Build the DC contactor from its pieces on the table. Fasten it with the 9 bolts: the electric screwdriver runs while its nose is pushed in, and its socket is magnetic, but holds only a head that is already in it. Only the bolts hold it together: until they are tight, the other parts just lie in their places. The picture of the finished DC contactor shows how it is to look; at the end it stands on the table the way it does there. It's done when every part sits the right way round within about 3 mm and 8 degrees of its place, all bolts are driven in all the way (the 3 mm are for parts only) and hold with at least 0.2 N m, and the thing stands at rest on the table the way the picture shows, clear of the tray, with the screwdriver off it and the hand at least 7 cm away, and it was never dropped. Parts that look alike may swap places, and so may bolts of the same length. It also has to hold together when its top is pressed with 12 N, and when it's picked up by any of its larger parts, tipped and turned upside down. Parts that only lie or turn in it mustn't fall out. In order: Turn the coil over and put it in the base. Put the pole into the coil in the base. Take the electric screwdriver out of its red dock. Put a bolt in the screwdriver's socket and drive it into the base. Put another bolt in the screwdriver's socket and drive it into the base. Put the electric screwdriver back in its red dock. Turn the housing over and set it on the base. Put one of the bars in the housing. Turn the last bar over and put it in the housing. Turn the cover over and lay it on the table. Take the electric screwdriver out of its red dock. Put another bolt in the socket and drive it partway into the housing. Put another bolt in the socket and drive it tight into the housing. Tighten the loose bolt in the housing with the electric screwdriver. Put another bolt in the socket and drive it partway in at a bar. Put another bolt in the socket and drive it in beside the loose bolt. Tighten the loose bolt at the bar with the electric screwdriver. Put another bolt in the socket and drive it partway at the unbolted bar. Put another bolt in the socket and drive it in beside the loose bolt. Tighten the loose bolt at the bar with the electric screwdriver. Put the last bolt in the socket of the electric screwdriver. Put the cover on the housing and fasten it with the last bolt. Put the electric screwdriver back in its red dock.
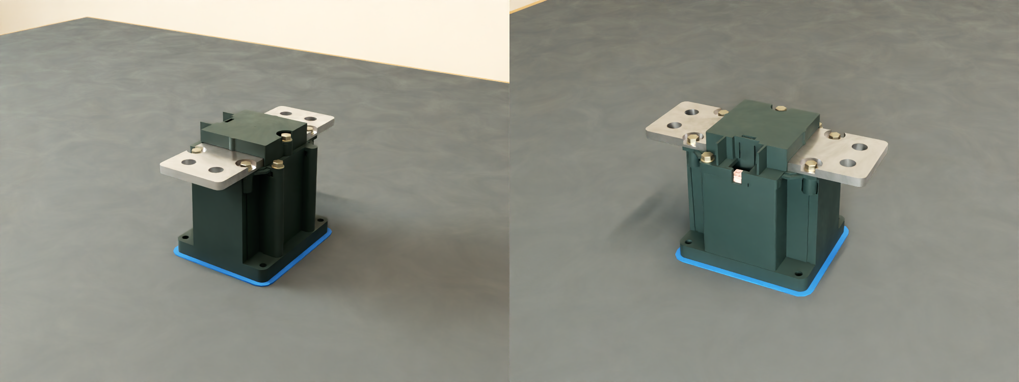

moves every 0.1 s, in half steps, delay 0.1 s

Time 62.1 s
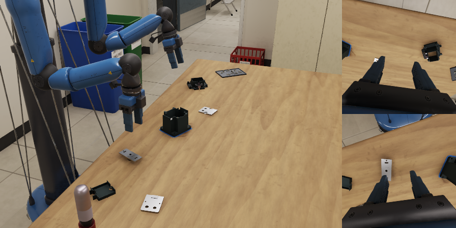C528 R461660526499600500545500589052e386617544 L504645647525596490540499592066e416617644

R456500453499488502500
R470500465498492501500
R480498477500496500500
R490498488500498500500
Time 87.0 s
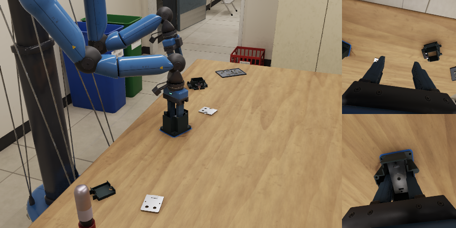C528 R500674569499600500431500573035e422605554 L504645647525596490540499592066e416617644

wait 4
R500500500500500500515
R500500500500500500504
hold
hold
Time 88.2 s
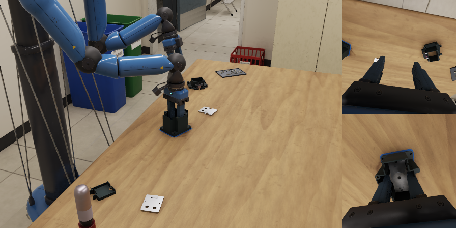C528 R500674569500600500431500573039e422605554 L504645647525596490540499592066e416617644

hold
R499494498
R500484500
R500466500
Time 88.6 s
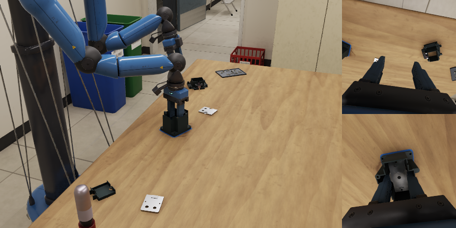C528 R500673569499600500431500573039e422605554 L504645647525596490540499592066e416617644

R500452500
R499454498
R499466498
R500484500
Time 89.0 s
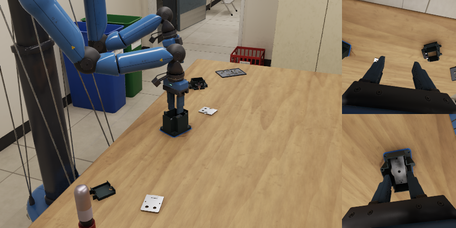C528 R500663569500600500431500573039e421606554 L504645647525596490540499592066e416617644

R500496500
hold
hold
hold
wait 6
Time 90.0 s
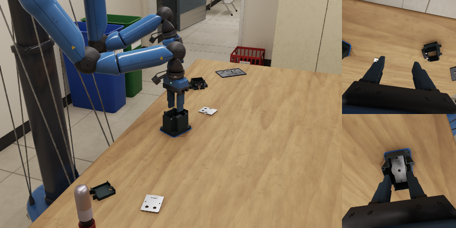C528 R500662569499600500431500573039e422606554 L504645647525596490540499592066e416617644

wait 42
R499498498
R497496490500504500500
R492492480499508498527
R485486465499512498500
R478478450501518496500
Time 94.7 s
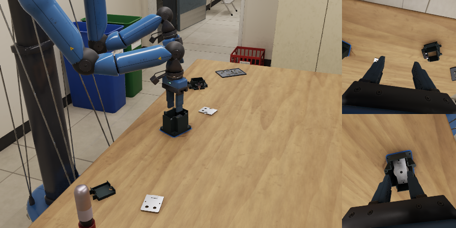C528 R499660564500600500436500576040e419607552 L504645647525596490540499592066e416617644

R473474433500524494500
R470470417500528494500
R469468411500530494500
R469466411500530494500
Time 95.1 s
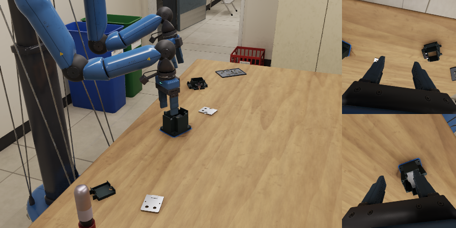C528 R492654547506600500453503588066e410611546 L504645647525596490540499592066e416617644

R469466411498532494500
R471466411498532494500
R470468409498532494500
R471470406498532494500
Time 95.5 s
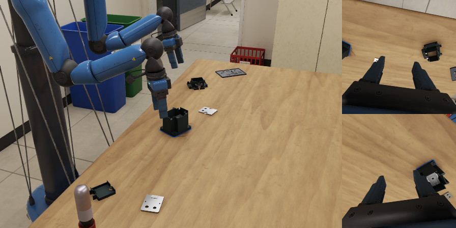C528 R485646527511599497476505597066e404613541 L504645647525596490540499592066e416617644

R469476405498532494500
R469478405498532492500
R467476406496532493500
R466476404496532493500
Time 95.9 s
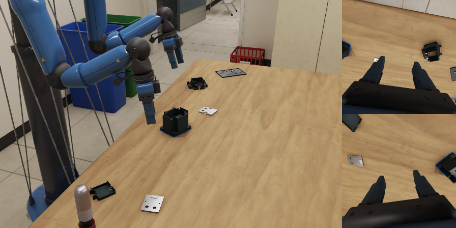C528 R478641506515599493501507600066e400614537 L504645647525596490540499592066e416617644

R466474404498534492500
R465474406498534494500
R467476406496532495500
R469480405496532493500
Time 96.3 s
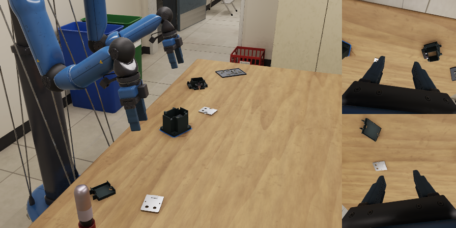C528 R471636488517598488524508597066e399614533 L504645647525596490540499592066e416617644

R467478407498532492500
R464476411498532494500
R464474409498532494500
R465476406499534496500
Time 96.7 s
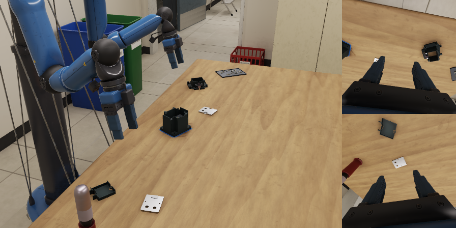C528 R462630465519596482550507586066e400612524 L504645647525596490540499592066e416617644

R464480404501534498500
R464484404504532499500
R462488405509532501500
R461492407510534505500
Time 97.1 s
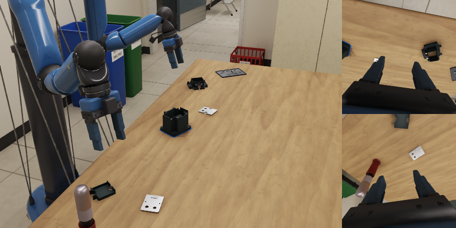C528 R455627446516597480568504573066e402609515 L504645647525596490540499592066e416617644

R462492409510534505500
R465490412512532505500
R470490423509528503500
R476490436507522502500
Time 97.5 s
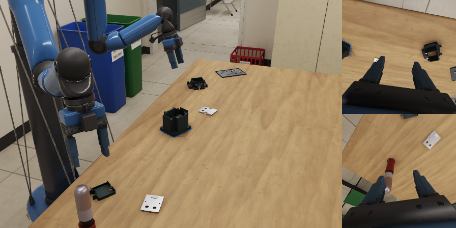C528 R447625426508599487584501554066e405600499 L504645647525596490540499592066e416617644

R482492455505516503500
R487494471503510503500
R493498485
R499498496500502500500
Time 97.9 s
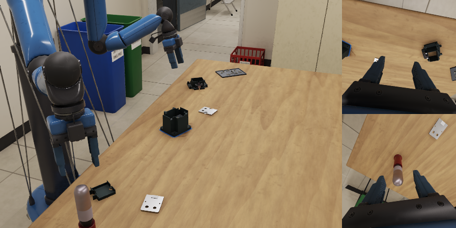C528 R443624417504599490589500545066e406593490 L504645647525596490540499592066e416617644

hold
hold
hold
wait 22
R502504493
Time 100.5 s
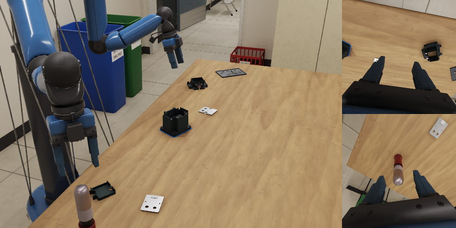C528 R443624417505599490590500544066e406593490 L504645647525596490540499592066e416617644

R504510484
R506520473
R508532466
R508546470
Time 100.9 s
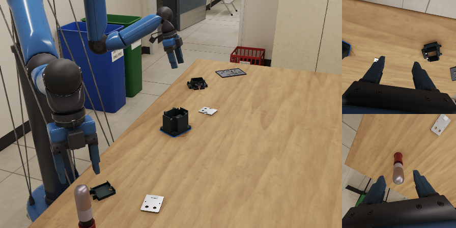C528 R445629411504599490590500544066e407589487 L504645647525596490540499592066e416617644

R506560479
R506566486
R503568491
R503562495
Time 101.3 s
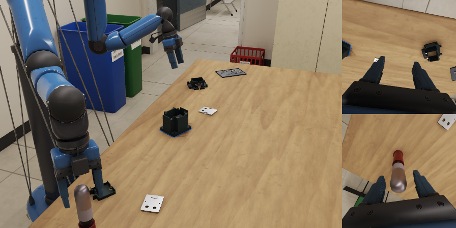C528 R446641408504599490590500544066e408588485 L504645647525596490540499592066e416617644

R503550495
R503532495
R501516498
R500506500499498498500
